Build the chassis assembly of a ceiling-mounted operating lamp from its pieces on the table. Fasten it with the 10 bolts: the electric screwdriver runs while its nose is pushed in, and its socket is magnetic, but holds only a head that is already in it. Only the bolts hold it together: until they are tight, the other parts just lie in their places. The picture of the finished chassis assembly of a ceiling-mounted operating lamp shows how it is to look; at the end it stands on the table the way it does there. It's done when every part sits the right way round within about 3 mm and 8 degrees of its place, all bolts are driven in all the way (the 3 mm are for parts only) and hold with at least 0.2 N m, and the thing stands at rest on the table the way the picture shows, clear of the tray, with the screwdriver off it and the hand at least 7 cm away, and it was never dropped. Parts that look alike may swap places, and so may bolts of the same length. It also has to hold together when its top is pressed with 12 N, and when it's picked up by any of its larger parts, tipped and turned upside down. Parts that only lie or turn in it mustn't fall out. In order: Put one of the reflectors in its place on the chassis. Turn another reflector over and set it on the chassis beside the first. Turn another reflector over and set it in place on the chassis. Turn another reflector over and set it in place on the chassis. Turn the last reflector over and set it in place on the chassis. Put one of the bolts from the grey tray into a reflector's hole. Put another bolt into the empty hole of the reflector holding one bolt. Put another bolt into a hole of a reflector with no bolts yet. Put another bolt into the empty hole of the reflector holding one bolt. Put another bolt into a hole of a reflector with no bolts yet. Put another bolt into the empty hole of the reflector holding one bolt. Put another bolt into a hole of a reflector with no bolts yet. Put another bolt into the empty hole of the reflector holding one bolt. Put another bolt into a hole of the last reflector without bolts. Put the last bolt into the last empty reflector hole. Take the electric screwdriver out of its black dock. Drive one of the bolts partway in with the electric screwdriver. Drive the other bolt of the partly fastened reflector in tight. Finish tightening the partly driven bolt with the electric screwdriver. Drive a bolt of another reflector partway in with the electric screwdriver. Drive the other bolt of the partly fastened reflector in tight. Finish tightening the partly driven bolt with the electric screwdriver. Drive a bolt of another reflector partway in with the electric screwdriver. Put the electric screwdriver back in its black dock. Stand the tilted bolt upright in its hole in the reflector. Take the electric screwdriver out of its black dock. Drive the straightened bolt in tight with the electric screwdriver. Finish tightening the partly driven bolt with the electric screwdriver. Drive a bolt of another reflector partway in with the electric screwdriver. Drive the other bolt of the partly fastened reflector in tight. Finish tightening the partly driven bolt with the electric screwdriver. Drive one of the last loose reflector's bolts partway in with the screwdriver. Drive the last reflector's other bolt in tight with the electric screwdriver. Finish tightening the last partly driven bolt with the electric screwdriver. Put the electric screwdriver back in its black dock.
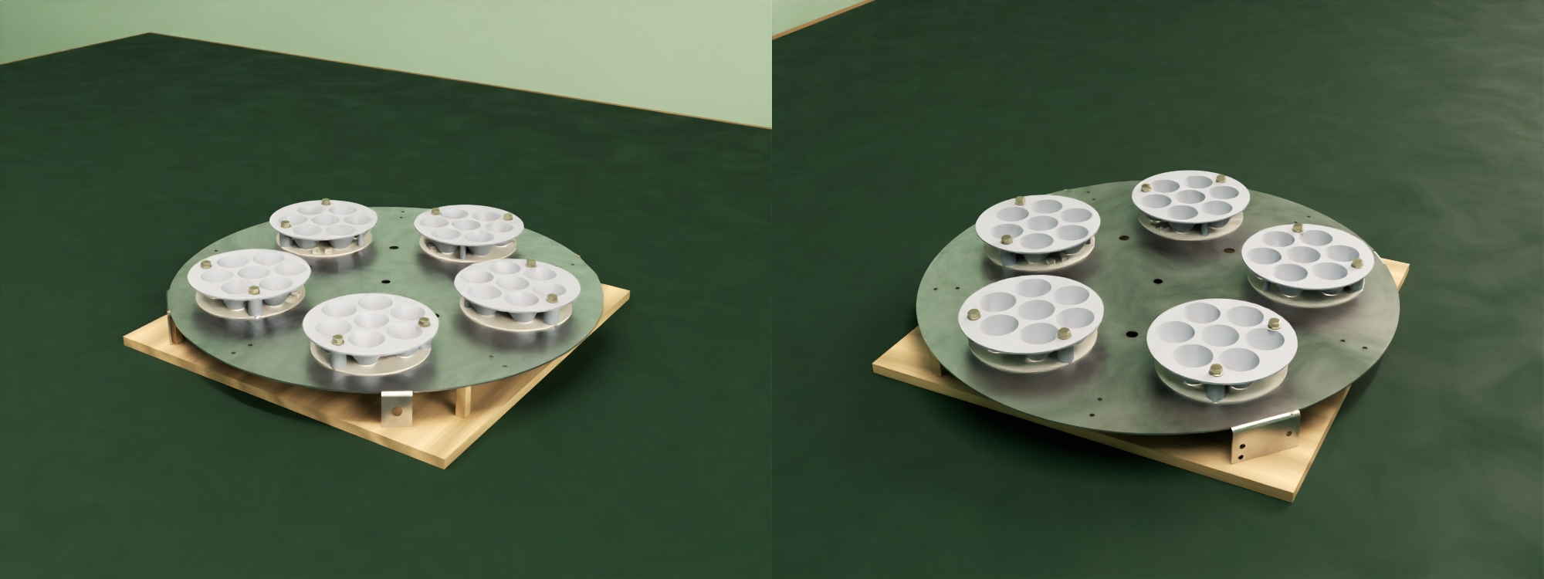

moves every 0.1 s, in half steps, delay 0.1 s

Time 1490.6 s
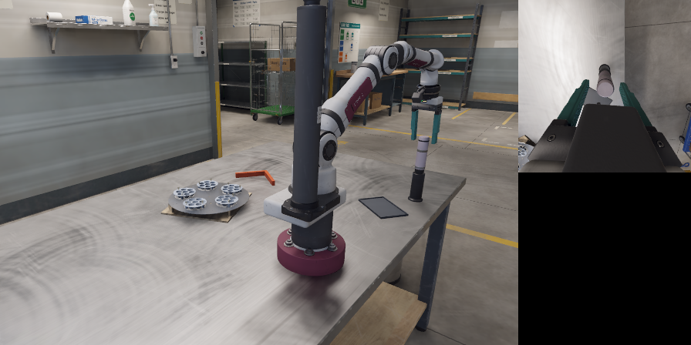C519 R638576547510599508565500424058

R498552500
R500544498
R500534498
R500520500
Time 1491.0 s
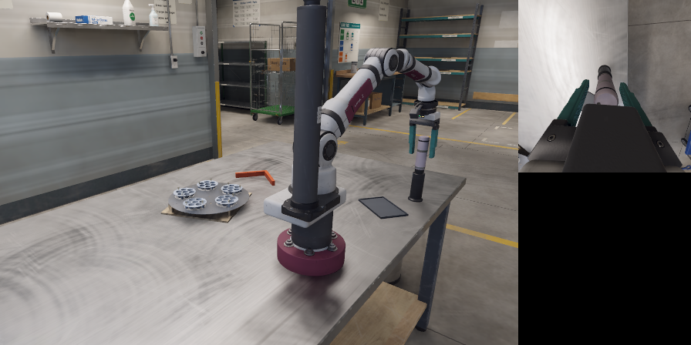C519 R638588547510599508565499424058

R500508500
hold
hold
hold
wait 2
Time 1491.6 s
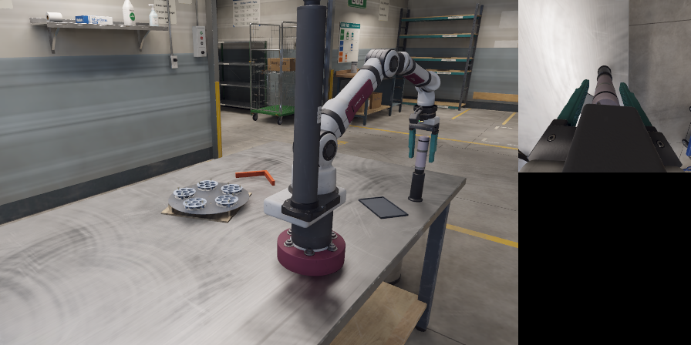C519 R638590547510599508565499424058

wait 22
R500506500
R502514500
R502518500
R502516500500500500460
R500510500500500500460
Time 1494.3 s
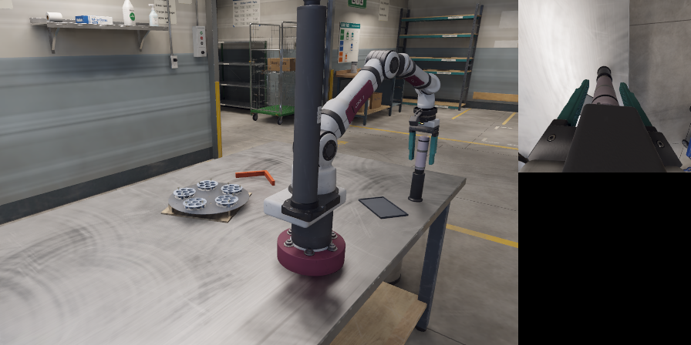C519 R638593547510599508565499424058

R500504500500500500460
R500500502500500500460
hold
R500500500
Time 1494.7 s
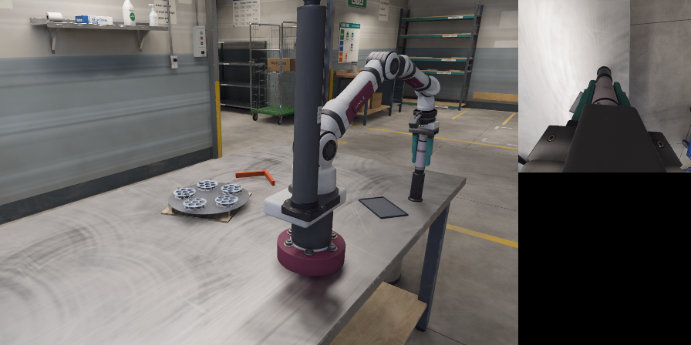C519 R638594547510599508565499424033

hold
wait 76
R500494500
R500484500
R500468500
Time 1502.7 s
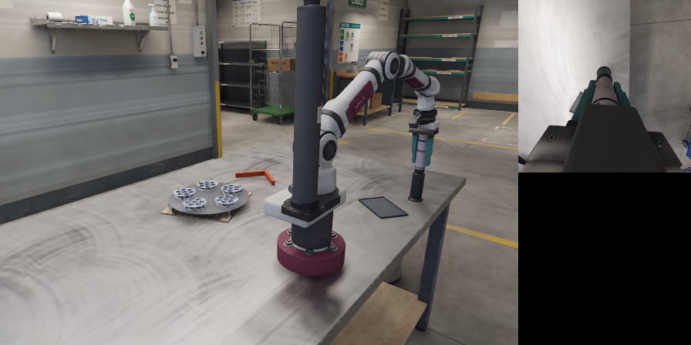C519 R638594547510599508565499424033

R500452500
R500440500
R500432502
R502430502
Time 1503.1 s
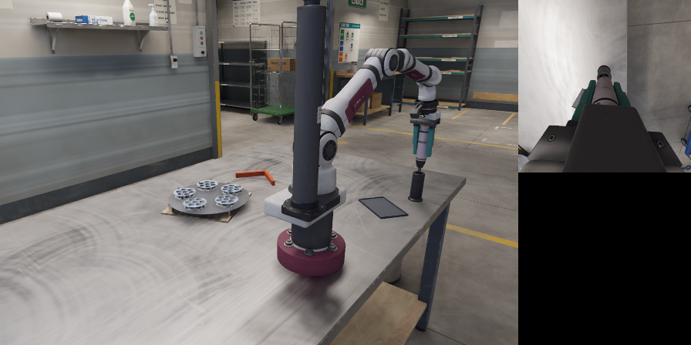C519 R638585547510599508565499424033

R500432502
R494436503
R481444509500498500500
R463454519500494500500
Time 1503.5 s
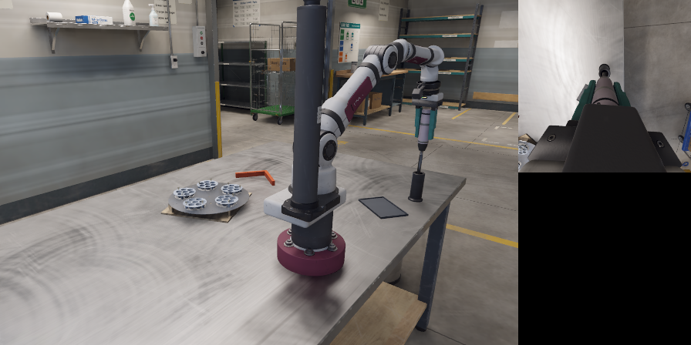C519 R637570547510599508565499424033

R444468529500490500500
R427480534500488500500
R412490539500486502500
R404494537500486502500
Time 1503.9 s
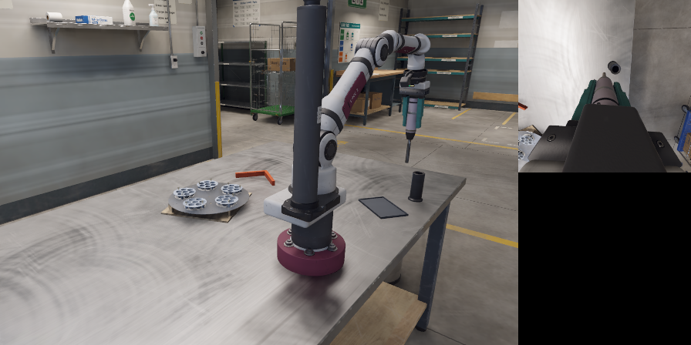C519 R626563553510599508570499428033

R403496533500486502500
R401498529500486502500
R399498527500484502500
R398498524500484502500
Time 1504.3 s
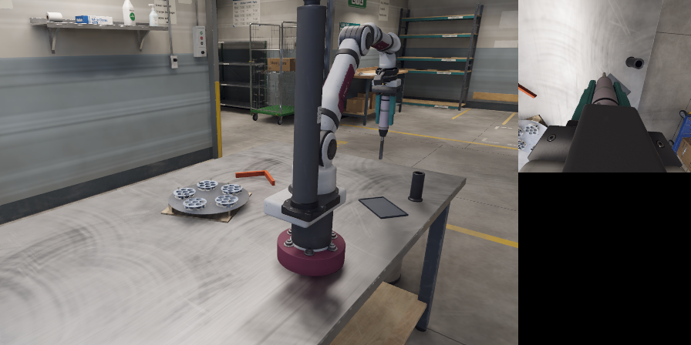C519 R605563560509599509577499436033

R398500520500486502500
R397502516500486502500
R397502512500484502500
R398500508500484502500
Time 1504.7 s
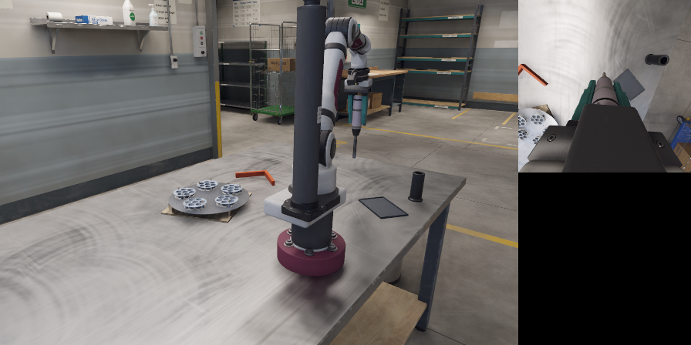C519 R583563564508599510583499445033

R397500504500486502500
R395502500500486502500
R396504496500484502500
R398504494500484502500
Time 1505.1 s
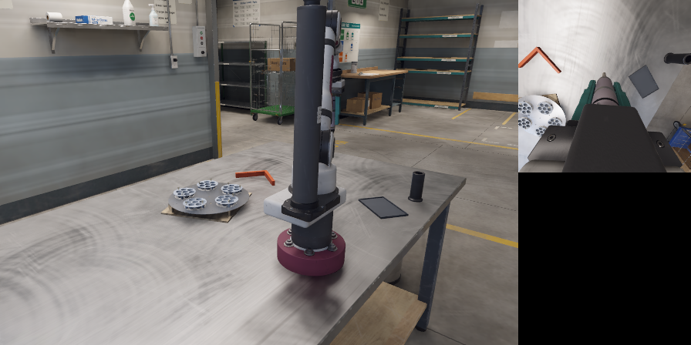C519 R561564565507599511589499454033

R396504490498484502500
R397504486498484502500
R399504482500486502500
R398504476500486502500
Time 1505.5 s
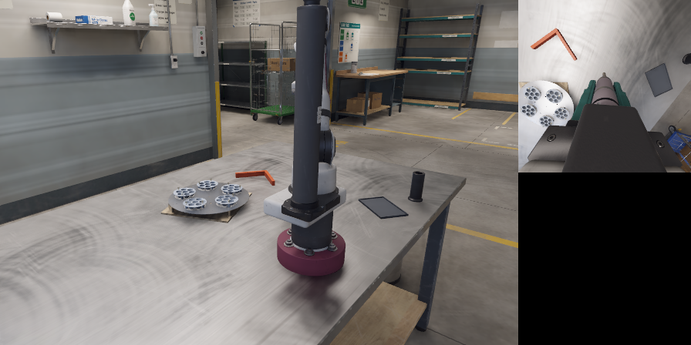C519 R539565563506599511594498465033

R399506474500484502500
R401508470500484502500
R404506467500484502500
R404508463498484502500
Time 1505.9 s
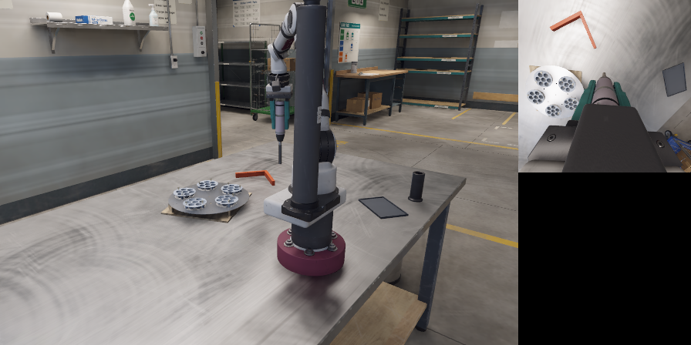C519 R518566557505599512597498476033

R405508459498484502500
R407508455500482502500
R409510453500482502500
R410512449500484502500
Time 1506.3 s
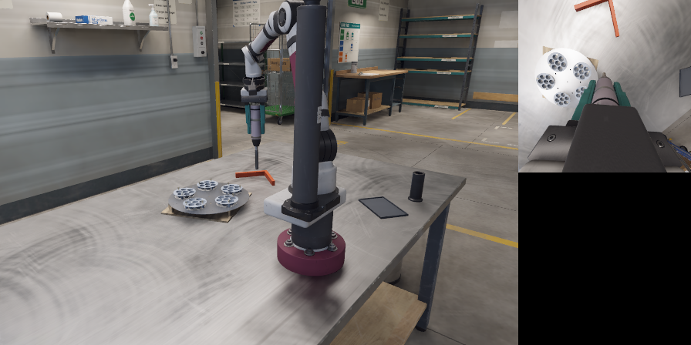C519 R497568548503599512599498488033

R413512446500484502500
R415512442498482502500
R418514438498482502500
R420516435500482502500
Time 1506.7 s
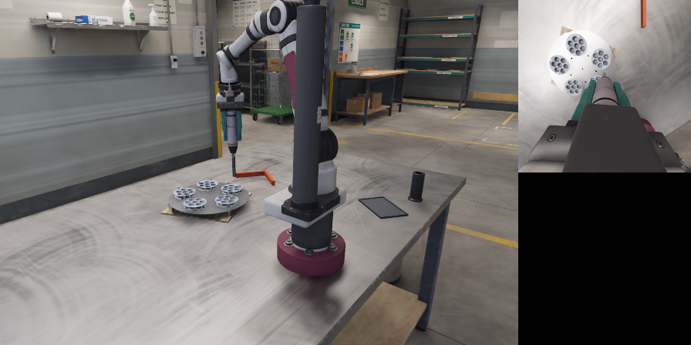C519 R479571537502599513600498501033

R424518433499482504500
R434520439497484504500
R446524448498486502500
R463526463500490500500
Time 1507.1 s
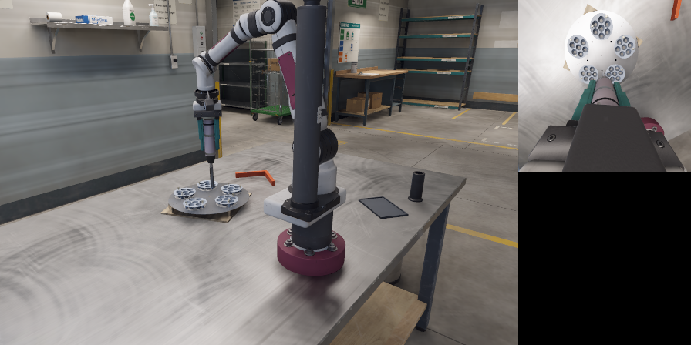C519 R463575523499599513599499513033

R479524477
R489516488498498502500
hold
R500500500
